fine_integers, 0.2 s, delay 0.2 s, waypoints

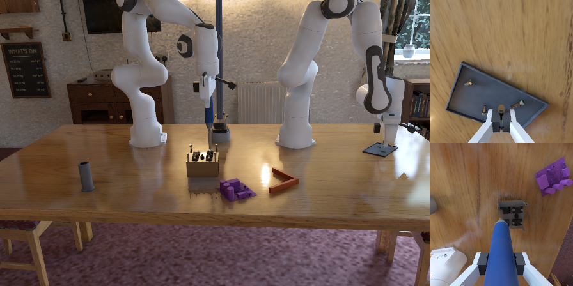R 358 -4 273, -1 0 -100, 100 0 -1, 32. L 155 732 40, 0 0 -100, 98 -19 0, 3. Camera 1678 177 585, -93 -12 -34, -11 99 -4
35827,-429,27283,-22161,-22168,124,3215,15521,73244,3979,-24251,-19961,25,284

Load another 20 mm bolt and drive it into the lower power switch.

35823,-429,27078,-22159,-22273,-18,0,15507,73260,3889,-24211,-20053,44,0
